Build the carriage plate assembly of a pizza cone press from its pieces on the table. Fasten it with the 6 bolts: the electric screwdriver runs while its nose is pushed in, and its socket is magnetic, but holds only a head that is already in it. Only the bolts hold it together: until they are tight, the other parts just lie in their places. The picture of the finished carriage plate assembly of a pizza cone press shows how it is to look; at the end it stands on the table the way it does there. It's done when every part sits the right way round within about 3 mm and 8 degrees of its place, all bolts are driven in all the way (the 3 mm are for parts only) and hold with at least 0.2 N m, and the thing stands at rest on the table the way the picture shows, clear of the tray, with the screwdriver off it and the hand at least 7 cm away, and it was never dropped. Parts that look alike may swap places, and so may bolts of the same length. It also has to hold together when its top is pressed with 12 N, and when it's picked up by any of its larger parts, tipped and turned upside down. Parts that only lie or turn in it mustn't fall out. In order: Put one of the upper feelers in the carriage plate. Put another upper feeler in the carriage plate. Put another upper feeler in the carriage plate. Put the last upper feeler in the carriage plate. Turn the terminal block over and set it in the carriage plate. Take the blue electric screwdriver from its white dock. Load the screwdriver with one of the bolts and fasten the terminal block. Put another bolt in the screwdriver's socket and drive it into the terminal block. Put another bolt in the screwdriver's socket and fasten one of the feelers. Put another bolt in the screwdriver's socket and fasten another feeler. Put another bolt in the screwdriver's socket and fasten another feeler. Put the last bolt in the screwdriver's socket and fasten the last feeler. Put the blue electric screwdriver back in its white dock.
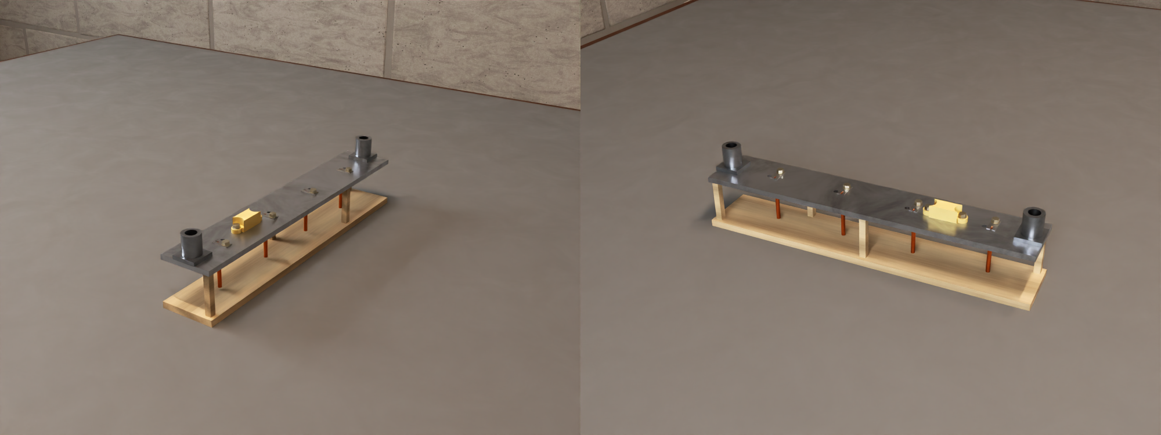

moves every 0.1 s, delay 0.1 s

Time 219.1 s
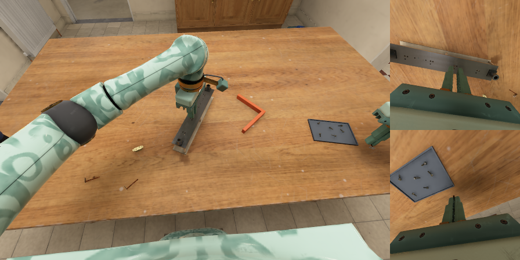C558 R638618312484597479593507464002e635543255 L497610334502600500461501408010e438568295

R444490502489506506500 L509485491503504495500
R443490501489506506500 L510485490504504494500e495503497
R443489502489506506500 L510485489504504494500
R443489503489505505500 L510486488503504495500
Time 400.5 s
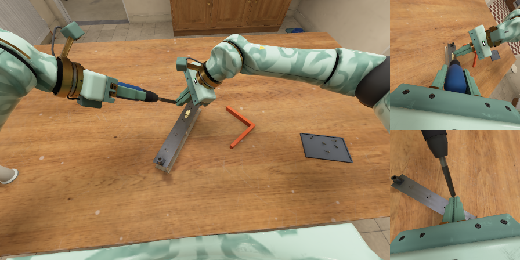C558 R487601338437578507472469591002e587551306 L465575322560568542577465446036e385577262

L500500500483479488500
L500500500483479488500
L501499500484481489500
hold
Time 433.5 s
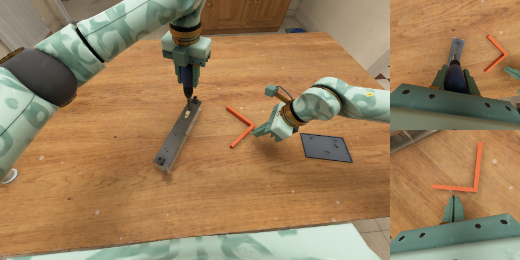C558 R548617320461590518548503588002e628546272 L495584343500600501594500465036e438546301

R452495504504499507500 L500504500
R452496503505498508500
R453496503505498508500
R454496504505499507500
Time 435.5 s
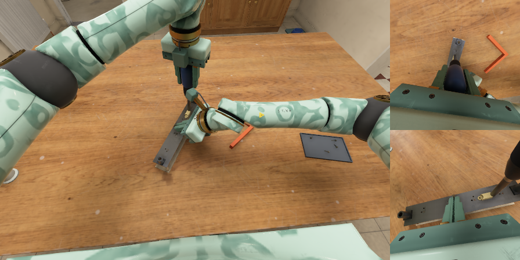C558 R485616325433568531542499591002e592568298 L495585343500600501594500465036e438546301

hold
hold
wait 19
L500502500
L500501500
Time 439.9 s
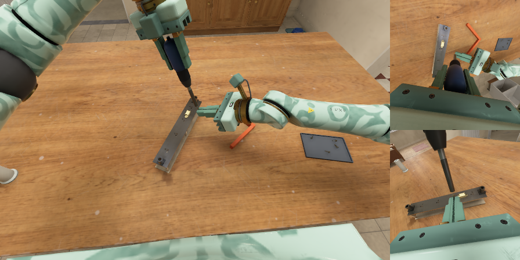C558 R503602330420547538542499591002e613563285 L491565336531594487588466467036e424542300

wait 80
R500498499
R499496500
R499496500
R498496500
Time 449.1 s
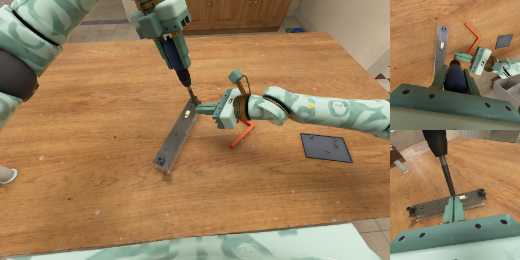C558 R502600331420547538542499591002e613561286 L491565336531594487584466459036e424542300

L501500498506518497500
L500500499506517498500
L500499499504511499500
L500499499501501500500
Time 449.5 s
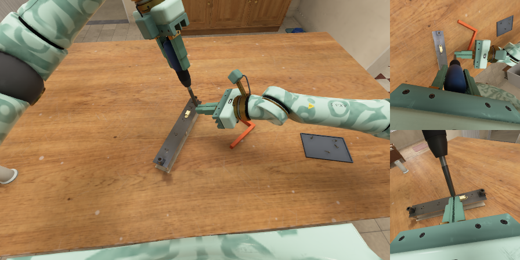C558 R502599331420547538542499591002e613561286 L491565335532594487569467436036e425545300

R500499499 L500499499499497501500
hold
hold
hold
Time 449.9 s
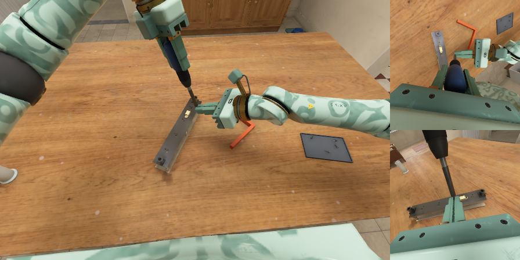C558 R502600331420547538542499591002e613561286 L491565335532594486569467435036e425544300

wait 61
R500499499500500500515
R500500499500500500509
hold
hold
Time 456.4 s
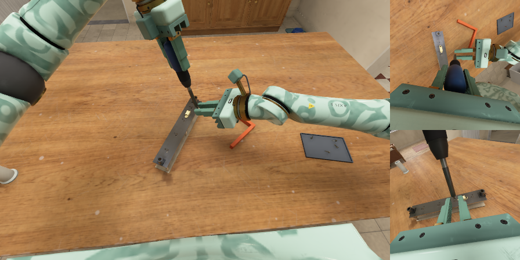C558 R502600331420547538542499591012e613561286 L491565335531594487569468435036e425544300

R500499500
R502499499 L499498500
R505498497 L499497500501500502500
R512499494499500499500 L499501500503500506500e505498501
R522500492498500497500 L501508500505500510500
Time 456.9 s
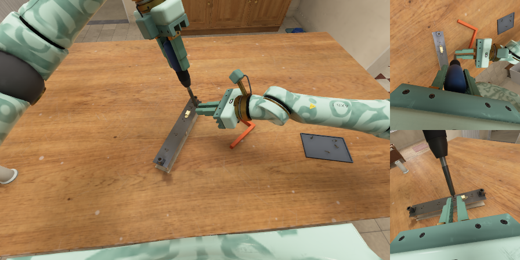C558 R503599330420547538542499591011e614561285 L491565336530594487569469435036e425544300

R534503491497500494500 L503518501507500514500
R544506490496500491500 L504526501508500517500
R550510489494501489500 L504527500507500515500
R553511489492501487500 L502522499505500511500
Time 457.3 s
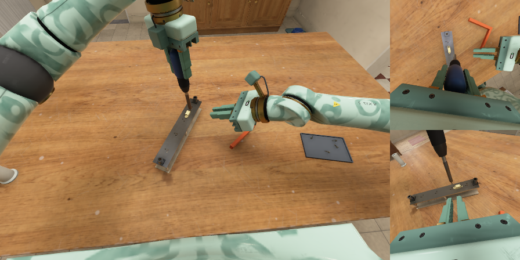C558 R516601327424555536543500590011e622553279 L492572336511599496574489433036e430544301

R554512489492501486500e519476476 L500514499503500506500
R554512490492500486500 L500508499
R554512490492500486500
R555511489492500485500
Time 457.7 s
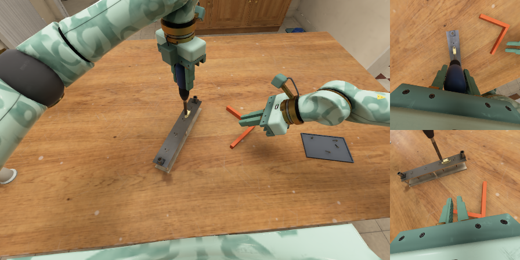C558 R539605322437571530544501590011e630544268 L493579336501600501574500433036e433546301

R556511489492501485500
R556511490492501485500 L500499499
R556511490492501485500
R557511490493501485500
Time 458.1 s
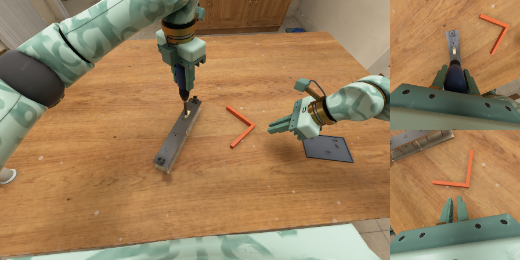C558 R562610318453586522545502589011e635541257 L493580336501600501574500433036e433546301

R557511490493501485500
R557512490492501485500
R557511489492502485500
R556511489493502485500
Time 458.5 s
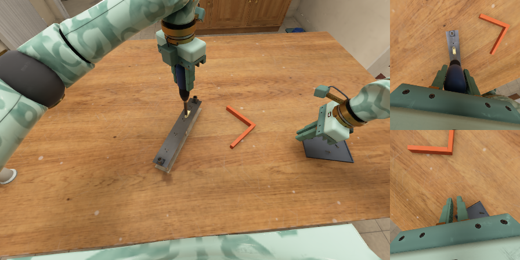C558 R585615314472595513547502588011e637540249 L493580336501600501574500433036e433546301

R551512490493501485500
R542514491494501487500
R530515494495501489500
R517515496496501492500
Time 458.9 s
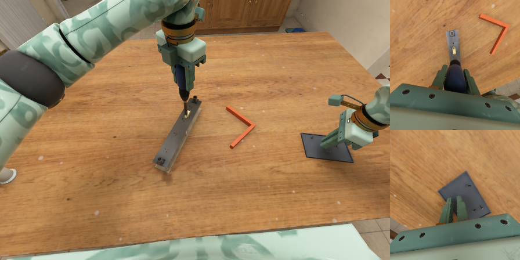C558 R606620310491599504549501587011e637539246 L493580336501600501574500433036e433546301

R507512499498500495500
R502509499
hold
R500501500
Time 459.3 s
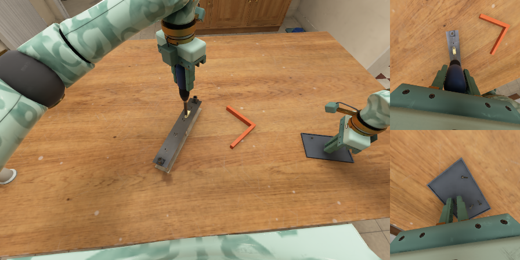C558 R611625309499600501549500587011e637540249 L493580336501600501574500433036e433546301

R500500500
hold
hold
hold
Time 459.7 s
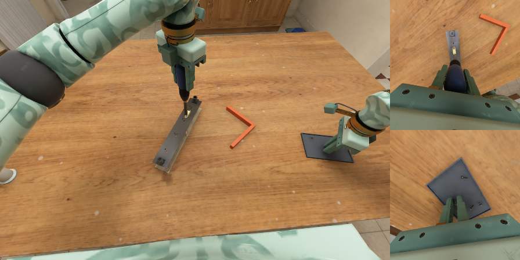C558 R611626309499600501549500587011e637541249 L493580336501600501574500433036e433546301

hold
hold
hold
hold
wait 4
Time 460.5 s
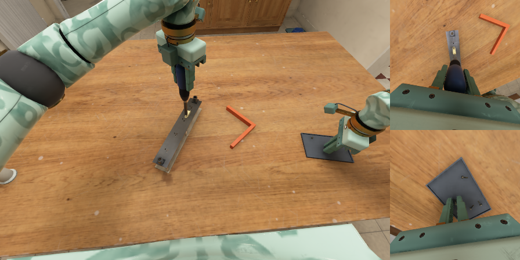C558 R611626309499600501549500587011e637541249 L493580336501600501574500433036e433546301

hold
hold
hold
hold
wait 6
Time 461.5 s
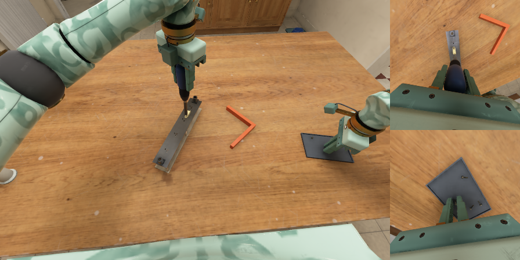C558 R611626309499600501549500587011e637541249 L493580336501600501574500433036e433546301

hold
hold
hold
hold
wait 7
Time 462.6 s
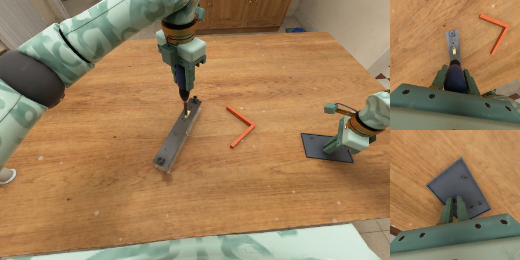C558 R611626309499600501549500587011e637541249 L493580336501600501574500433036e433546301

hold
hold
hold
hold
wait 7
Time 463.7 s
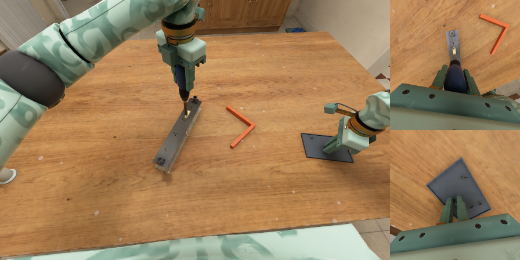C558 R611626309499600501549500587011e637541249 L493580336501600501574500433036e433546301

hold
hold
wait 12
R500501499
R500504499 L499500500
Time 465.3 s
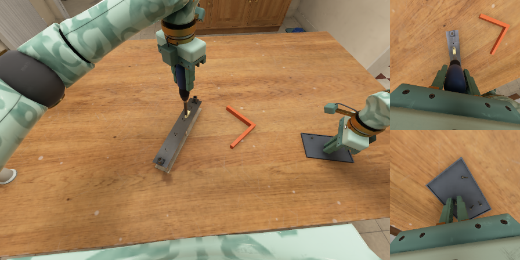C558 R611626309499600501549500587011e637541249 L493580336501600501574500433036e433546301

R500506499
R499505499 L499501500
R499503499
R500502500 L500500499
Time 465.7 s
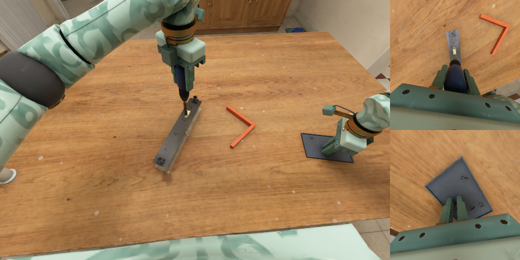C558 R611628309499600501549500587011e637541250 L492580336501600501574500433036e432546301

L500500499
L500501499
hold
hold
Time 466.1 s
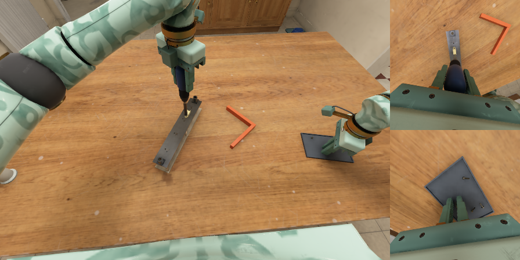C558 R611629309499600501549500587011e637541250 L492581336501600501574500433036e433547301

R500500500500500500490 L500499500
hold
hold
hold
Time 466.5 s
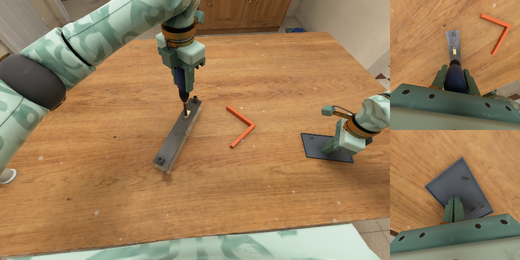C558 R611629309499600501549500587002e637541250 L492581336501600501574500433036e432547301

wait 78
L500499499
L500500499
hold
L500500500
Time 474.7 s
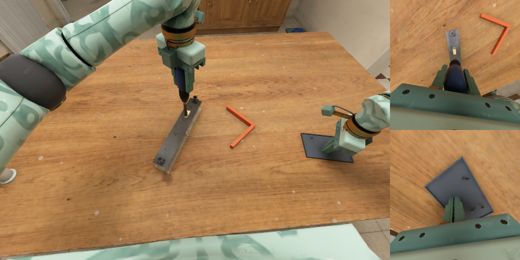C558 R611629309499600501549500587002e637541250 L492582336501600501574500433036e432548301

hold
L500500499e503503498
L500500499
hold
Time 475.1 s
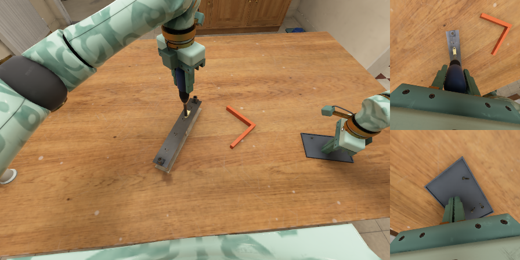C558 R611629309499600501549500587002e637541250 L492583336501600501574500433036e433549300

hold
R500500499 L500500500
hold
hold
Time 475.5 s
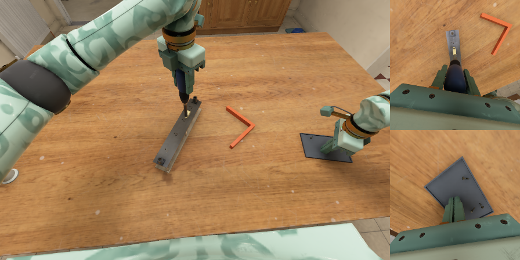C558 R611630309499600501549500587002e636541251 L492583337501600501574500433036e433550300

hold
hold
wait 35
R500497500 L500501499
R500494499500501500500 L500503500
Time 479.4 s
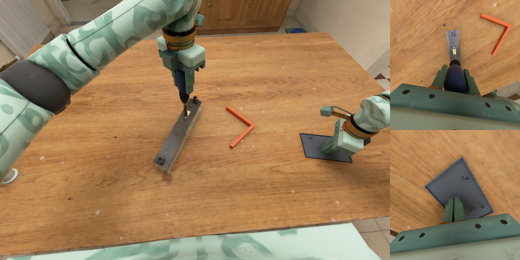C558 R611630309499600501549500587002e636541251 L492583337501600501574500433036e433550300

R496489501500504501500 L500505500
R491485504499508502500 L500505500
R482484507497512503500 L500505500
R473487511496516503500
